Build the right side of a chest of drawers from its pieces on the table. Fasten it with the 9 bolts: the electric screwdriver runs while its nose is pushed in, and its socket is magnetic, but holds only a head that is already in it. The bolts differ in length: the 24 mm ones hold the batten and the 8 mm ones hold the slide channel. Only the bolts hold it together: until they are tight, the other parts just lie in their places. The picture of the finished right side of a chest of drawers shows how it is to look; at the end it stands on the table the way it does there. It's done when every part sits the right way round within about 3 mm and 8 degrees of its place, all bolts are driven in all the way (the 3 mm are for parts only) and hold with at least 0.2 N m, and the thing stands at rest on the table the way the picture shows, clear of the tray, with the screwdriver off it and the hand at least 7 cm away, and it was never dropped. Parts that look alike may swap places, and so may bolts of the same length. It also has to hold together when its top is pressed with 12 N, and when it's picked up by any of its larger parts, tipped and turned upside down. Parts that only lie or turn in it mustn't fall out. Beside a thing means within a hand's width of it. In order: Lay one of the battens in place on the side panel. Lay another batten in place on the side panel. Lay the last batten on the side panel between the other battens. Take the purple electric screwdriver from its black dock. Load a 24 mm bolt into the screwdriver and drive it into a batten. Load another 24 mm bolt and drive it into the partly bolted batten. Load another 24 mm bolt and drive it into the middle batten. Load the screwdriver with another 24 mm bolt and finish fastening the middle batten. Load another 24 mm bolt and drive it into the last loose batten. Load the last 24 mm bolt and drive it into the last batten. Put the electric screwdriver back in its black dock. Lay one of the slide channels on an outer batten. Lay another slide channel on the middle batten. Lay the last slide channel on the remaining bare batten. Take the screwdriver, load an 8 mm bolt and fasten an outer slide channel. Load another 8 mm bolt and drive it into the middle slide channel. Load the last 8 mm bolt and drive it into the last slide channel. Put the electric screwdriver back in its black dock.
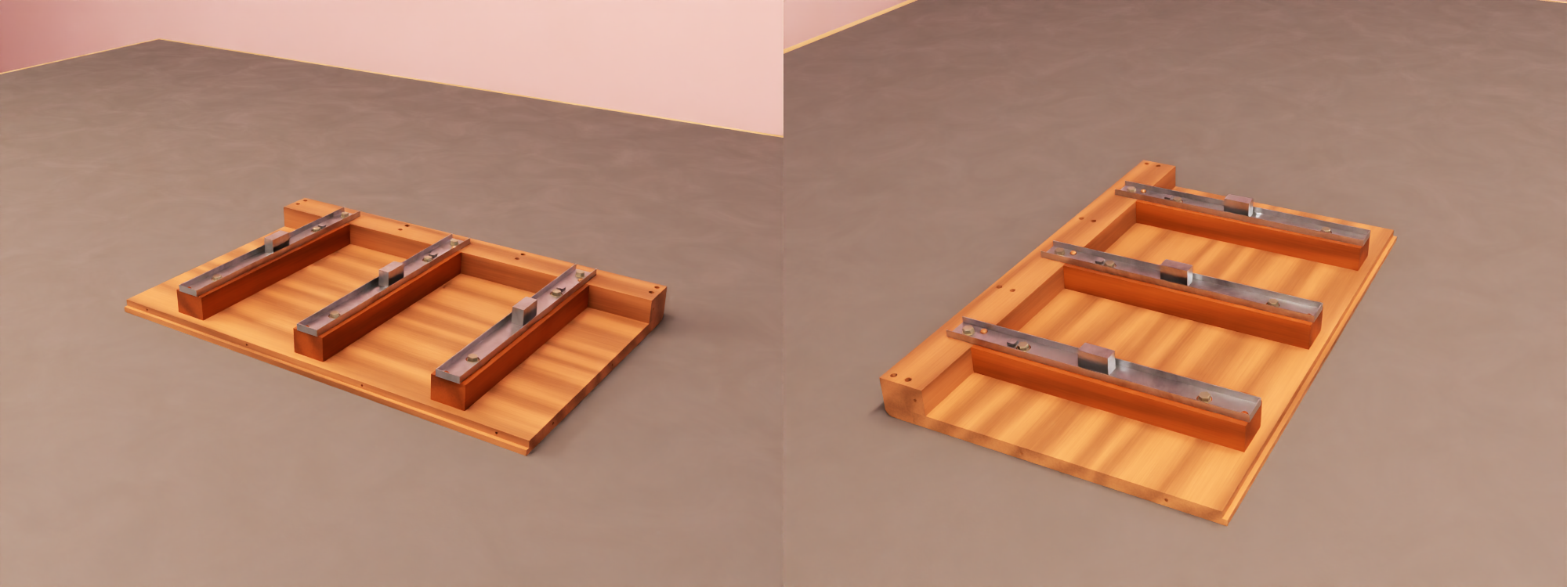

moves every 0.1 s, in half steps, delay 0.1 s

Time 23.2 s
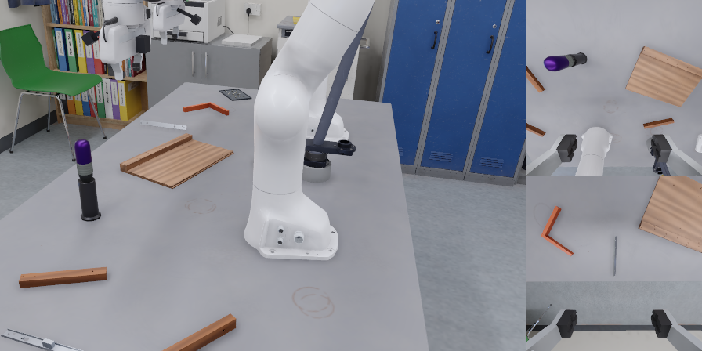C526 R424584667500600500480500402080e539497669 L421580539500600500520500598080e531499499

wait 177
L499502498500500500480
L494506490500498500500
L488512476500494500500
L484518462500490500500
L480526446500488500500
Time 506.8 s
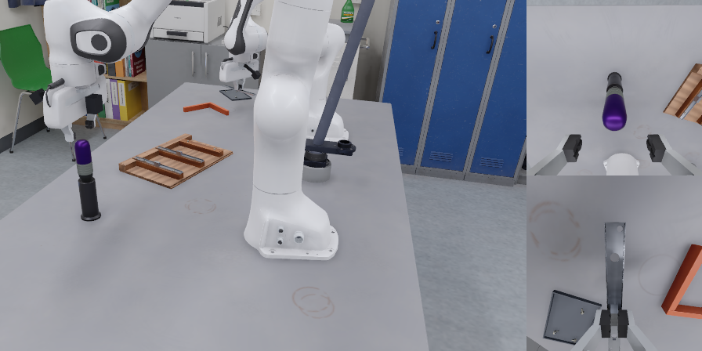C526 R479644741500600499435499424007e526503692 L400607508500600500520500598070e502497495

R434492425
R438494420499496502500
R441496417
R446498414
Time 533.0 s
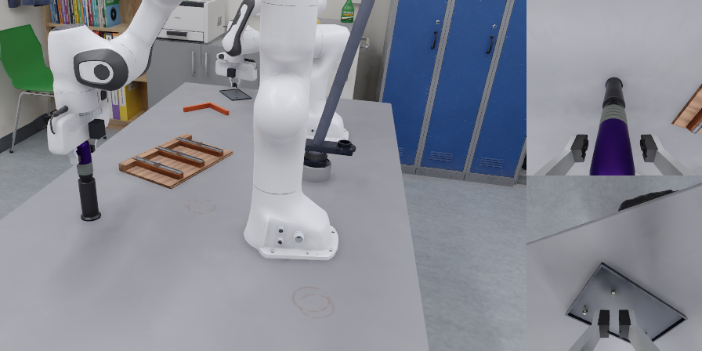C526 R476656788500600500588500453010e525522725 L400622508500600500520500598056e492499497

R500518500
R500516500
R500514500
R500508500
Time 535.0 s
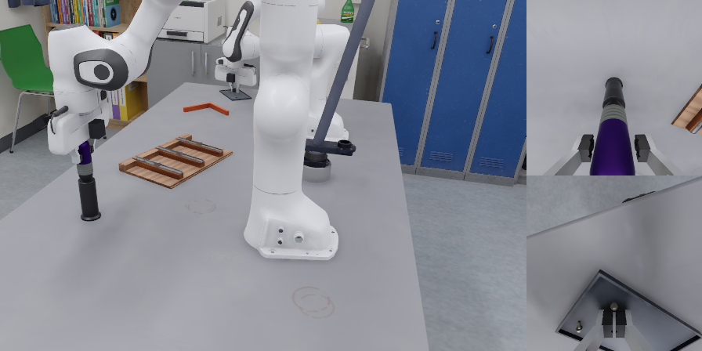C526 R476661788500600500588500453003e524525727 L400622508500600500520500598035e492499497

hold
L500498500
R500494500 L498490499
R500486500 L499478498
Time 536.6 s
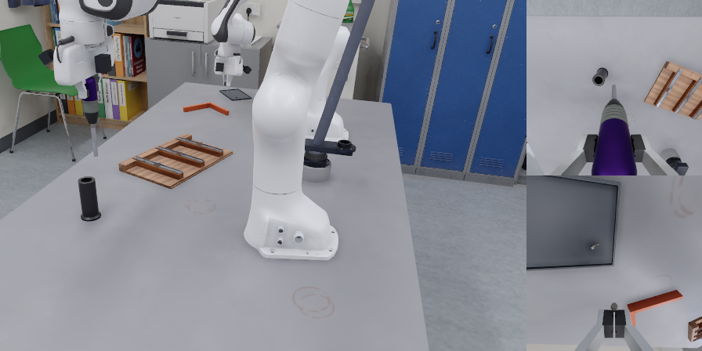C526 R467644752494595468541473413002e526510709 L404587524500600500519500598035e515497496

R467482395465548484500 L523488600
R469486396466546482500 L524488598
R471486396467546478500e496494486 L525488596
R471486396465546476500 L526490597
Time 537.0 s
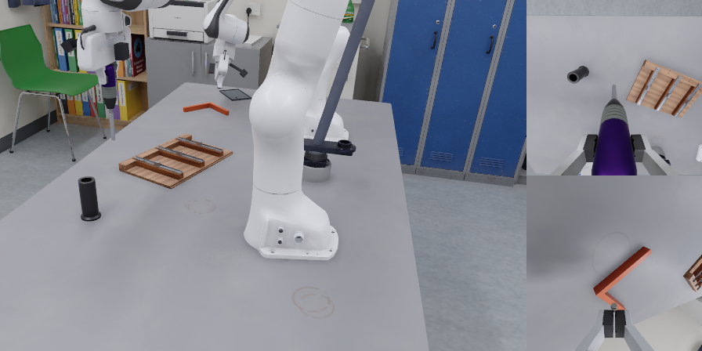C526 R460641729490586450504450414002e525508704 L410584545500600500519500598035e514497498

R469484396465544476500 L528488598
R467482395464542473500 L532488599
R470484394465538471500 L530488598
R471486390463536469500 L526488597
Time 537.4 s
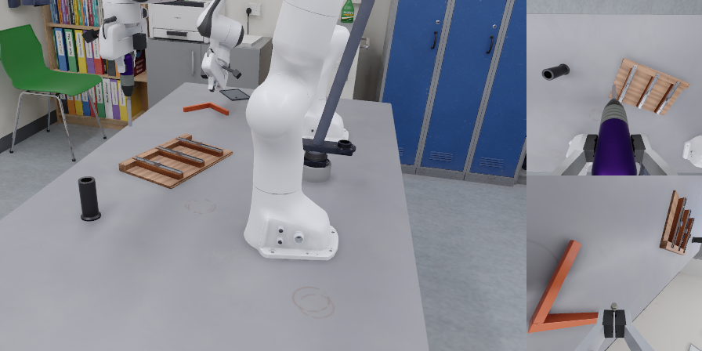C526 R454638710487575435471435430002e524507702 L415582563500600500519500598035e512497501

R471486390464536467500 L524486598
R472486392462534464500 L526486599
R471484396463532462500 L531488596
R471480398463530460500 L533490597
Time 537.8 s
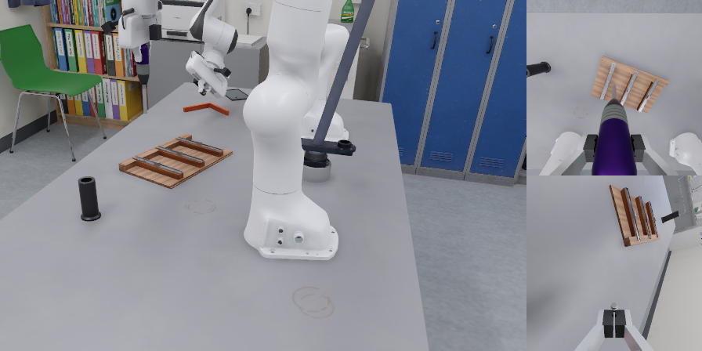C526 R448635687484560421439431460002e520507700 L421580584500600499519500598035e506497505

R473480399463526460500e481512507 L532490599
R475482397462524460500 L530490598
R475482397460522457500 L524492592
R473482397461520456500 L518494582
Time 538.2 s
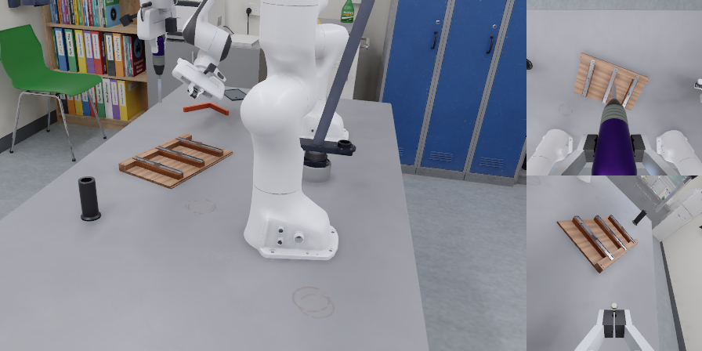C526 R442631666482542411415447492002e516509700 L428578605500600499519501598035e498500511

R473480399463516456500 L514498566
R474480401464514459500 L510500551
R475482404469510464500 L506504529
R476486410473508470500 L502504513
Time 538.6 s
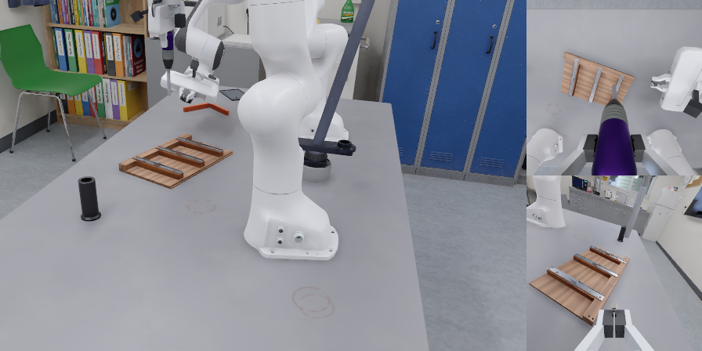C526 R437627645481523404403479514002e509514702 L431578620500600499520501598035e491503518

R476492423482506476500e467528507 L501502504
R481496434488502484500
R488498449494502492500
R492500462497502497500
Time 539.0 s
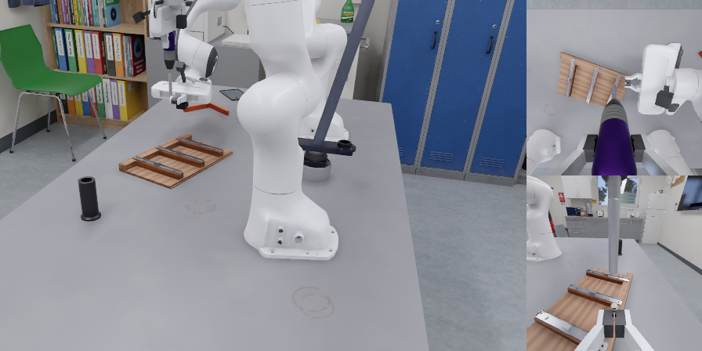C526 R432625628481512403402499519002e502519703 L432579621500600500520500598035e490504519

R496502476
R499504483
hold
hold
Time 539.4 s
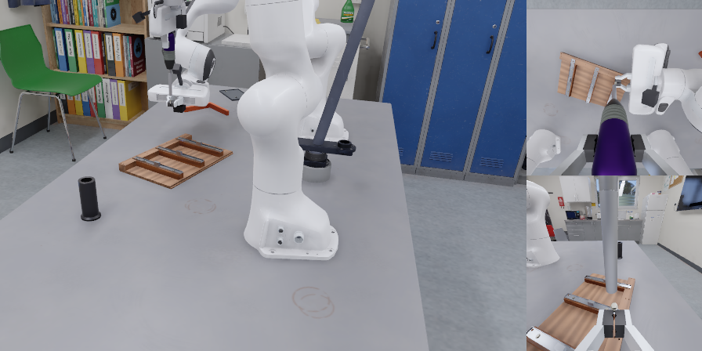C526 R431625622480511403402501520002e500521702 L432579621500600500520500598035e490504518

R500500500
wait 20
L498500499
L495506496
L495510496
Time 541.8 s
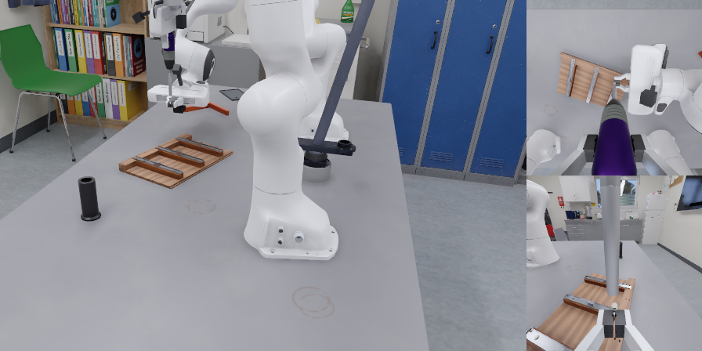C526 R431625621480511403402501520002e499521702 L431579621500600500520500598035e490504519

L497510497
L498508499
L498508499
L500508500
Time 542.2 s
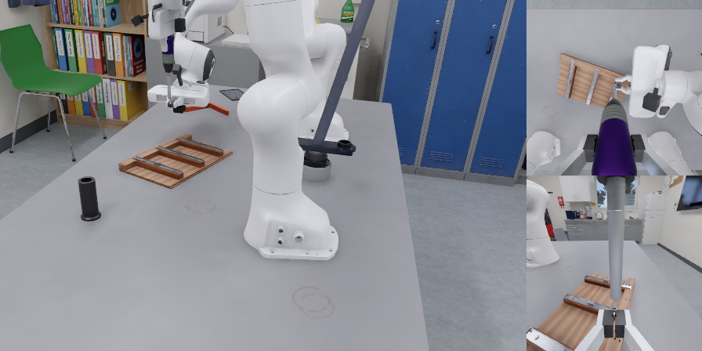C526 R431625621480511403402501520002e499521702 L431581621500600500520500598035e489504519

L502508499
L502508501
L501504502
L501504504
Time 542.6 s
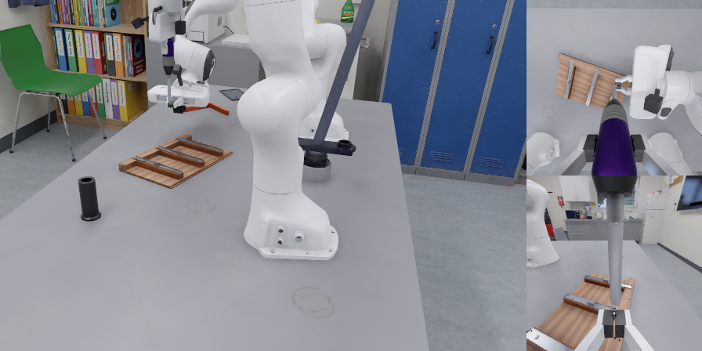C526 R431625622480511403402501520002e499521702 L431583621500600500520500598035e489504519

L501504504
R500498500504500501500 L501504502
R500496500511500499500
R499496502515500498500 L502504499
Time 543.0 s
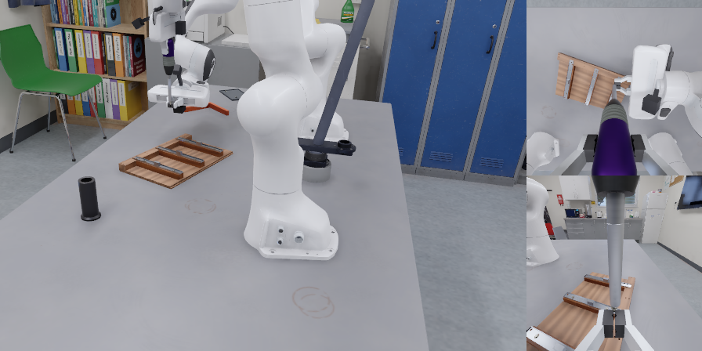C526 R431626622480513403402500520002e500520702 L431583621500600500520500598035e488504519

R499496502516500496500 L502508499
R499498502511500497500 L502514499
L501514498
R501498498496500501500 L501514498
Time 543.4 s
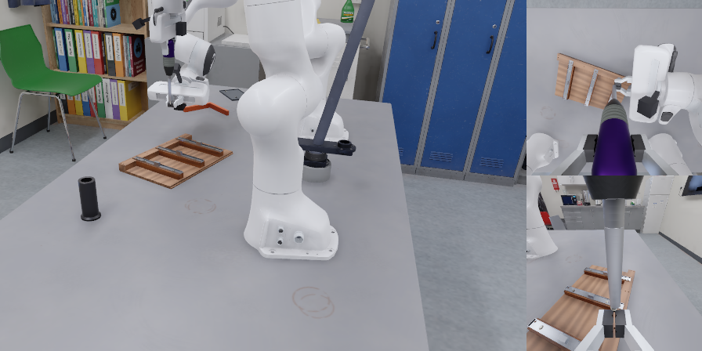C526 R431625622480523405402500520002e502516697 L431584622500600500520500598035e489504519

R501496498480500505500 L500512500
R501496498471500506500
R501496498469498506500 L501506502
R499496496476498504500 L500504500
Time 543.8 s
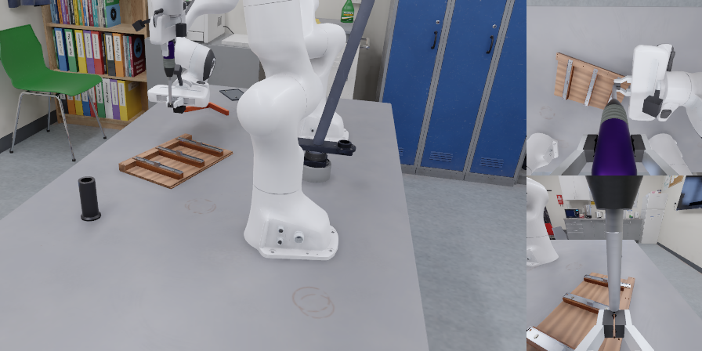C526 R431625621480509403402500520002e500520701 L431585622500600500519500598035e488504519

L498500501
R500498500498500499500 L498498499
hold
R500498500502500501500 L500502500
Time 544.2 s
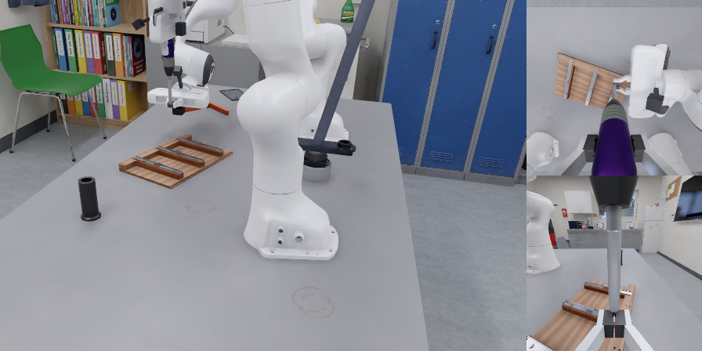C526 R431625621480502402402500520001e497525705 L431584622500600500520500598035e488504520

hold
hold
hold
hold
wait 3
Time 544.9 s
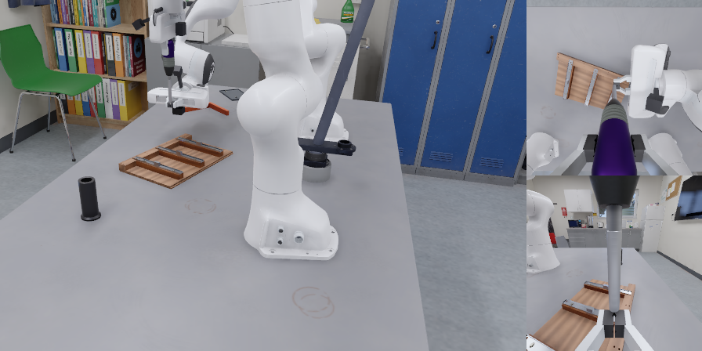C526 R431625621480502402402500520001e497524705 L431584622500600500520500598035e488504520

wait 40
R500500500500500500515
hold
hold
hold
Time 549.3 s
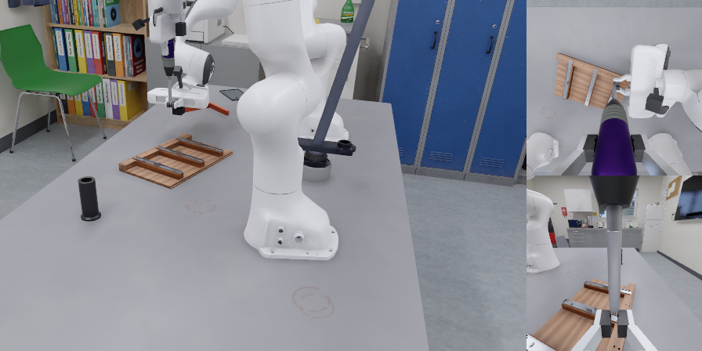C526 R431625621480502402402500520014e497525705 L431584622500600500520500598035e488504520

hold
R501500504
R503500511
R506500524501500502500
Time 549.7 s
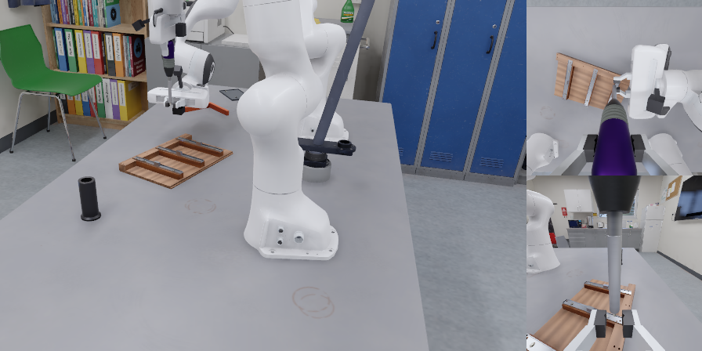C526 R431625622480502402402500520016e497524705 L431585622500600500520500598035e488504520

R508502538503500505494
R512502553507500512500 L502504501
R517504565513498520500 L503512503
R521504573520498531500 L507526506
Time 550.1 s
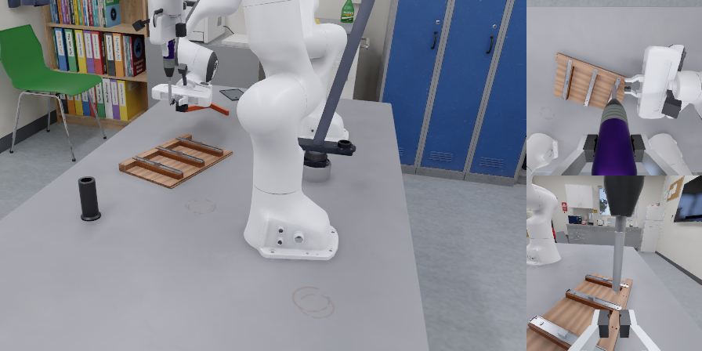C526 R433625631480505402402493520010e501522706 L431585622500600500520500598035e488504520

R525506572526496539500 L512540510
R526508570531492546500 L514552508
R526514570533488551500 L515560506
R524516569535486554500 L513566506
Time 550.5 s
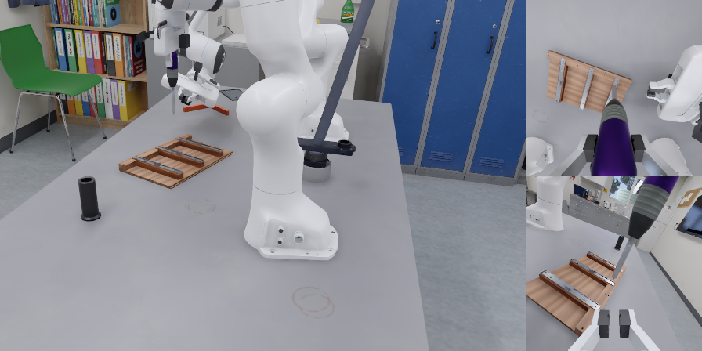C526 R438627646480518404409460511010e508515704 L434595623500600500519500598035e486506521

R524514569535484554500 L512564508
R523512571535482554500 L509554505
R525512574535478552500e532480488 L506540502
R526508570536476550500 L504526501
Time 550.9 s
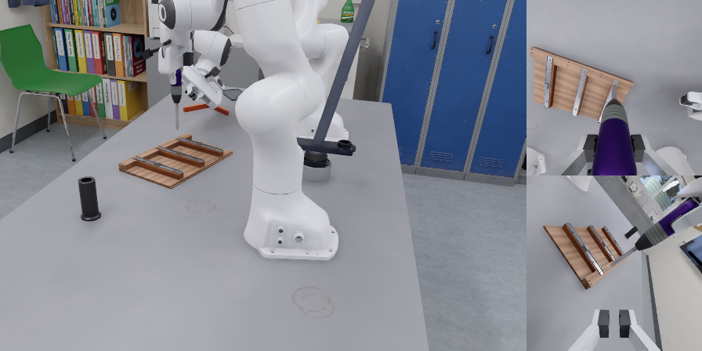C526 R444630661481535408432428487010e515510701 L436608625500600500520500598035e482509525

R524506569536474548500 L501514502
R524504569534472547500 L499506502
R523502571532468547500 L500502500
R523500571533466545500
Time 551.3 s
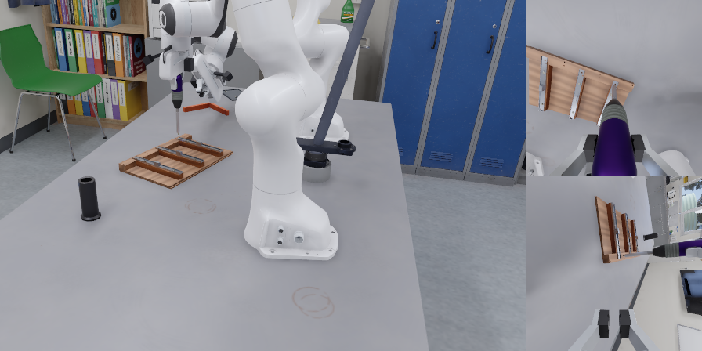C526 R449631676483551416467416456010e521506697 L436611625500600500520500598035e481510526

R522498569534466543500
R522500569534464541500
R521502571534460541500
R523502571533458538500
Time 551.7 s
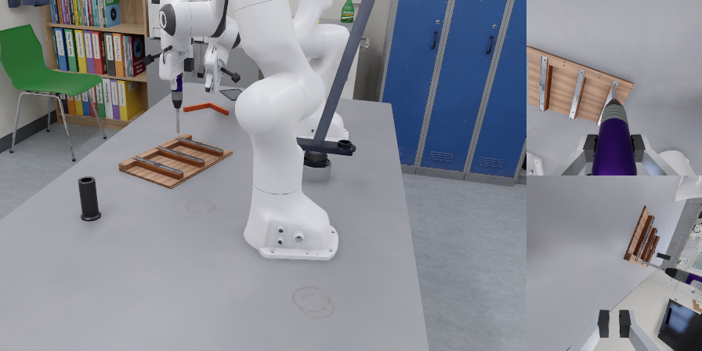C526 R454631691485566426508426433010e525503693 L436611625500600500520500598035e481510526

R523502573531458536500
R523502571532456534500
R523502571532454532500
R525504572531452530500
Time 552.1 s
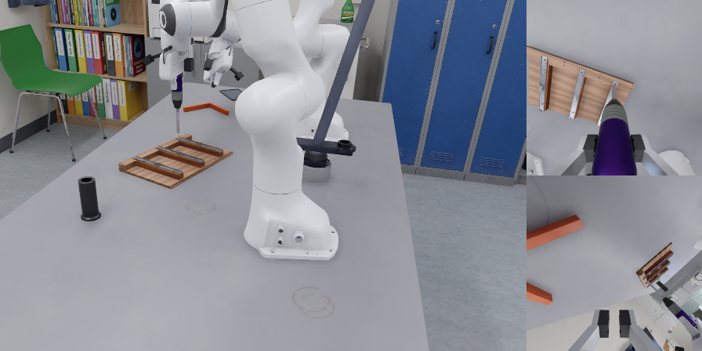C526 R460631706487578439549451428010e528502691 L436611625500600500520500598035e481510526

R525508574530450527500
R523508571530448525500
R525506567530448525500
R525508567529446523500
